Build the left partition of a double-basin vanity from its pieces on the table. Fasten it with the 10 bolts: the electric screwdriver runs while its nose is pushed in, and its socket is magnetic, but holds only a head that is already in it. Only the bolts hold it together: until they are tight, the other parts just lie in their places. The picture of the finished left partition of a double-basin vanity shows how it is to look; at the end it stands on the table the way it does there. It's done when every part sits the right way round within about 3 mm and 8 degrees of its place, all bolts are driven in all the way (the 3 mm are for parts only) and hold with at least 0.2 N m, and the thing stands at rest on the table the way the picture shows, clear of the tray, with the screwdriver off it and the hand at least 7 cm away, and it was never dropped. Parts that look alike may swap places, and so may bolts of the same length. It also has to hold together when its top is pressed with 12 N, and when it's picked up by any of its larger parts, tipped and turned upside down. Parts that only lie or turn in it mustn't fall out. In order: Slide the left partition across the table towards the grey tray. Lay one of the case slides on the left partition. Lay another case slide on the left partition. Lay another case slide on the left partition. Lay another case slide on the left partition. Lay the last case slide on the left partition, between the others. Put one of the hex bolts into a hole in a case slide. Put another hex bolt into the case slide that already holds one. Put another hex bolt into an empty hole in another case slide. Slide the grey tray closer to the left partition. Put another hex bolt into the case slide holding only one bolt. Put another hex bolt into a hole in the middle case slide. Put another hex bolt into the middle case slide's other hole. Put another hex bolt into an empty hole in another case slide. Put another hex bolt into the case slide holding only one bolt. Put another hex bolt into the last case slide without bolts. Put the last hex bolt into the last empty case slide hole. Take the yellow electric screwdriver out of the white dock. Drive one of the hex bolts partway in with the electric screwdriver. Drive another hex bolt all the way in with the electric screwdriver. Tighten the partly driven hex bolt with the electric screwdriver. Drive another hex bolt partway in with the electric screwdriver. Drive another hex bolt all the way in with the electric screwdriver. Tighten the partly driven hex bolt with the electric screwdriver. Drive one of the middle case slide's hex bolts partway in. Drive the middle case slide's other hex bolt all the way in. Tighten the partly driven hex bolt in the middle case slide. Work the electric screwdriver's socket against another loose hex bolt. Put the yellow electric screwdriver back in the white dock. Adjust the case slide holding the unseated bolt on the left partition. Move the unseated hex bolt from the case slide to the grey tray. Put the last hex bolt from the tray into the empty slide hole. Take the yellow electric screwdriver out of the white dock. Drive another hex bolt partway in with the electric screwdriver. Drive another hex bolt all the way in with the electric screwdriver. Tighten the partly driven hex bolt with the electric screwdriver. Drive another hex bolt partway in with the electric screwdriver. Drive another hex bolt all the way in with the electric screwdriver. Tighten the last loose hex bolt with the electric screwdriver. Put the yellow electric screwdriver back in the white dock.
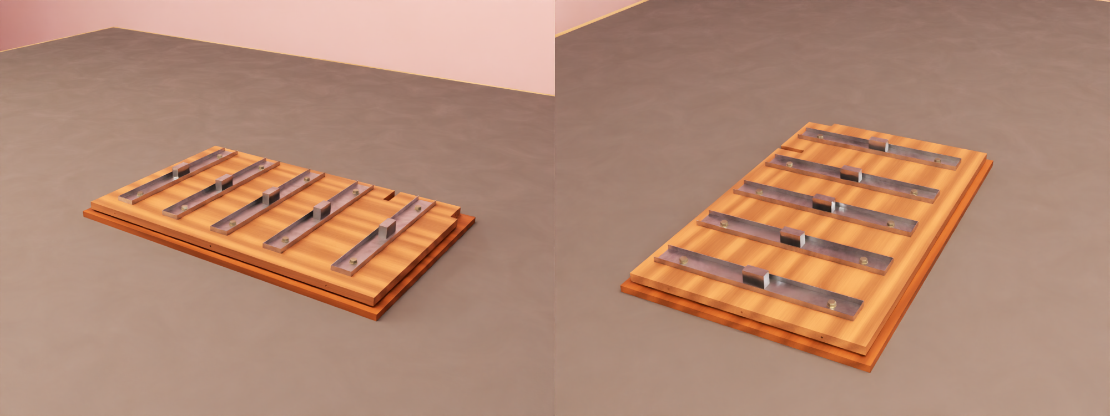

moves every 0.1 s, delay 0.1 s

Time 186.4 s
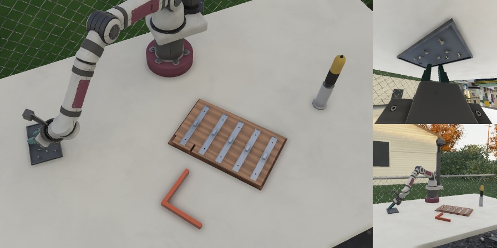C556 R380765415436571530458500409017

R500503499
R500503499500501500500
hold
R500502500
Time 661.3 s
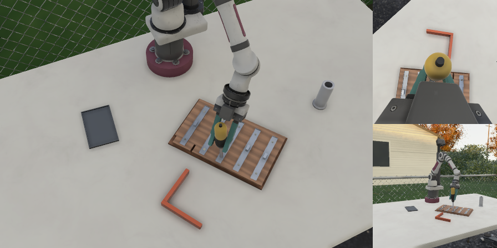C556 R523735390475586455413500549033

R504499508494501503500
R504500507495501503500
R503500506496500503500
R502500504497500501500
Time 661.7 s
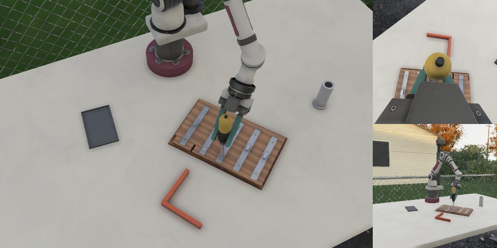C556 R524734393470580448413499549033

R501500503499500500500
R501501501
hold
hold
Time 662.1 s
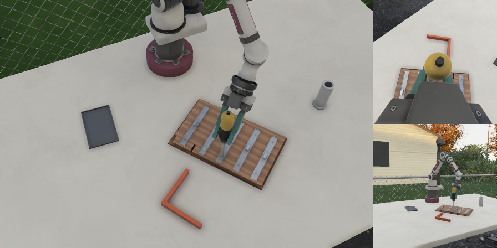C556 R525734394469577445413500549033

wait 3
R500503501
R500504501
R500504500
R500504500
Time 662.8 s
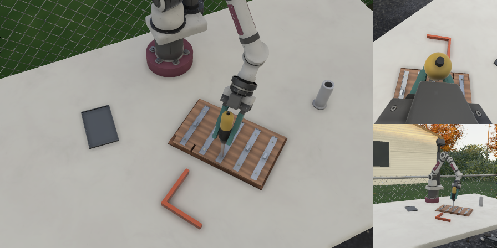C556 R525734394469577445413500549033

hold
R500504501
hold
hold
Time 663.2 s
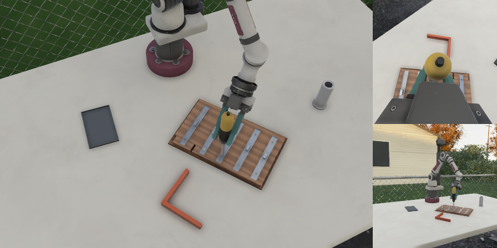C556 R525734394469577445413500549033

R500504500
hold
hold
hold
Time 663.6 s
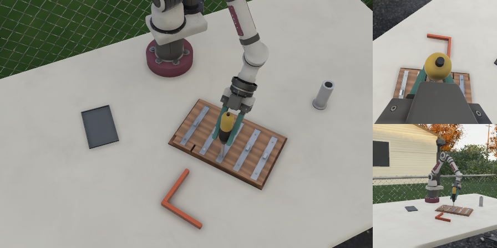C556 R525735394469577445413499549033

hold
R500504500
hold
hold
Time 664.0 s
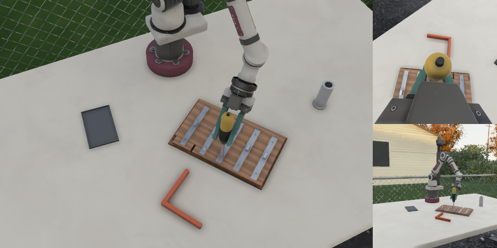C556 R525735394469578445413499549033

hold
hold
hold
hold
